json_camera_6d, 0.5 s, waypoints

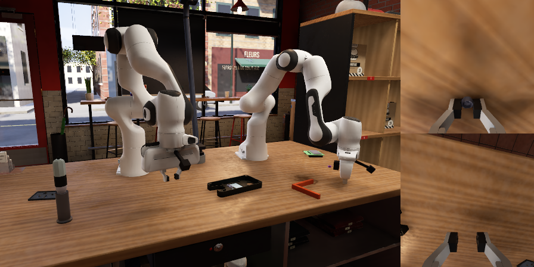R -96 145 908, -1 98 19, -85 9 -52, 26. L 660 211 1226, 0 98 18, -51 16 -85, 16. Camera 451, 0 -98 -18
{"right": {"position": [-0.096, 0.145, 0.908], "rotation": [0.532, 0.163, -0.831, -0.847, 0.094, -0.523], "gripper": 0.026}, "left": {"position": [0.660, 0.211, 1.226], "rotation": [0.861, 0.091, -0.500, -0.508, 0.156, -0.847], "gripper": 0.016}}

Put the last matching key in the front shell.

{"right": {"position": [-0.096, 0.145, 0.908], "rotation": [0.532, 0.163, -0.831, -0.847, 0.094, -0.523], "gripper": 0.026}, "left": {"position": [0.658, 0.194, 1.223], "rotation": [0.863, 0.094, -0.497, -0.506, 0.163, -0.847], "gripper": 0.010}}
